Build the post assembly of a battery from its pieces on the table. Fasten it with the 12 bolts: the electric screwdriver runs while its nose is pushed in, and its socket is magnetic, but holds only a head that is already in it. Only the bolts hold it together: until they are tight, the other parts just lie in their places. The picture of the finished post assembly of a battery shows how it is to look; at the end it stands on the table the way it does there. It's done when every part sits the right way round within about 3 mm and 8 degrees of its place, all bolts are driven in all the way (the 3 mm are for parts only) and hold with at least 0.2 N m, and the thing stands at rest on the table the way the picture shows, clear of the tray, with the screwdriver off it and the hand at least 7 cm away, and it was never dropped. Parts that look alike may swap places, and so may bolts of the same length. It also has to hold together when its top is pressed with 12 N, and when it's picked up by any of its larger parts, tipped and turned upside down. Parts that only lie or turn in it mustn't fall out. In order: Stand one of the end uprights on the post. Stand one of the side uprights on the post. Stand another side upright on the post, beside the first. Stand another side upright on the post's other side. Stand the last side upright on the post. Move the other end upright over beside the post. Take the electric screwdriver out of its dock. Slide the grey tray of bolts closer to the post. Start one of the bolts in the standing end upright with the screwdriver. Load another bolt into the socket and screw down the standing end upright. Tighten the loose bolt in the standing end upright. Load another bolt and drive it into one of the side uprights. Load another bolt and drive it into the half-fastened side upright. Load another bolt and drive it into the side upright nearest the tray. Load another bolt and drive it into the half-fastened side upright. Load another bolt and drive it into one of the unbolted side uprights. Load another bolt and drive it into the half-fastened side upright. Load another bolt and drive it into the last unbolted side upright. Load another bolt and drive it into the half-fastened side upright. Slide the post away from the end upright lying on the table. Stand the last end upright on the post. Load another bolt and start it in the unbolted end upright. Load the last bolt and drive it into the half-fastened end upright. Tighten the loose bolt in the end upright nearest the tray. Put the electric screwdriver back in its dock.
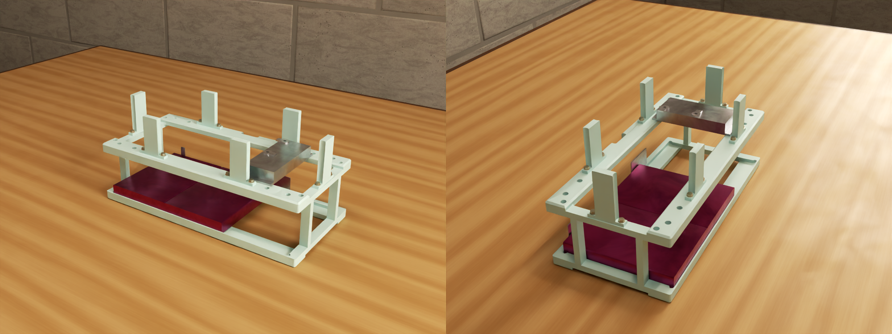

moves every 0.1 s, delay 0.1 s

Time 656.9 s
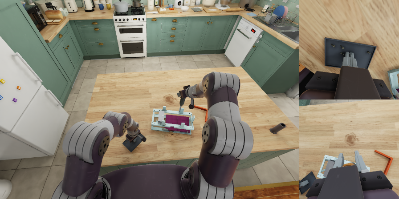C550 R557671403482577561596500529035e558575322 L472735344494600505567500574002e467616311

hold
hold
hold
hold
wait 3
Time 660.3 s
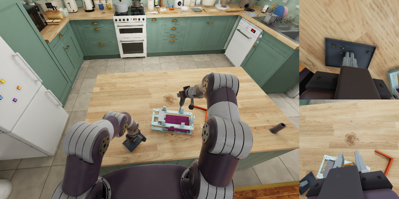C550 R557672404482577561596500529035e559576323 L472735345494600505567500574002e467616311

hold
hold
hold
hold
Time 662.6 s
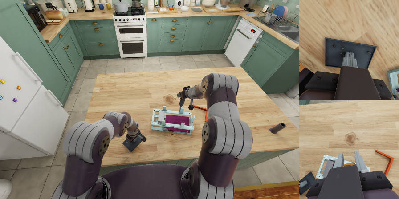C550 R557673404482577561596499529035e559576323 L472735345494600505567500574002e467616311

hold
hold
hold
hold
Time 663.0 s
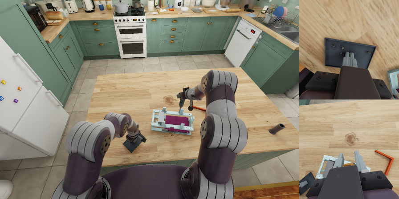C550 R557675404482577561596499529035e559576326 L472738345494600505567500574002e467618311

hold
hold
hold
hold
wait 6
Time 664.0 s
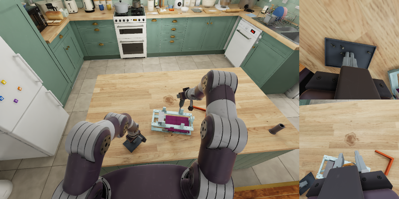C550 R557675404482577561596499529035e559576326 L472737345494600505567500574002e467618311

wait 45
R499499498 L500495499
R499493498 L500489500
R493482498 L503487499497494496500
R486468498 L508488498494485491500
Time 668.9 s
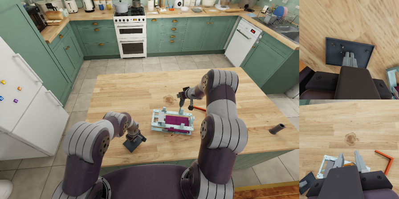C550 R556674403482577561596499529035e559575325 L472735344495600504567500575002e467616310

R476462492501498502500 L512492499492480486500
R468464486502495505500 L515496499490478482500
R467473481501494507500 L517498500491478479500
R472483477500495507500 L517498503493478477500
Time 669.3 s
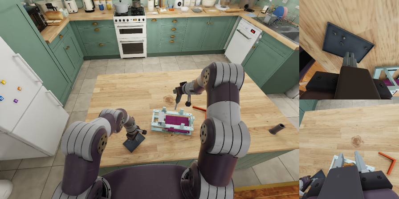C550 R546659400476575561595504532035e555564320 L478732344517598493541499591002e464615314

R475491475499495508500 L516498503494478477500
R477496474498496508500 L515498503495479477500
R480498474498498508500 L513498503497480479500
R481498475498499508500 L511497503498481481500
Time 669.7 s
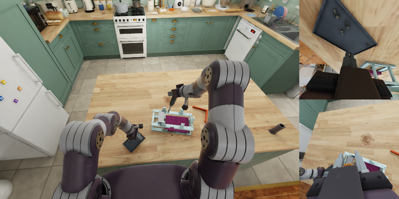C550 R536656390464573559592515537035e553559314 L485731346549587496510499599002e456621313

R481497476498499508500 L508497503500485485500
R481497476498499508500 L505498501500491490500
R483500478498499508500 L503499500500495495500
R485504480498500508500
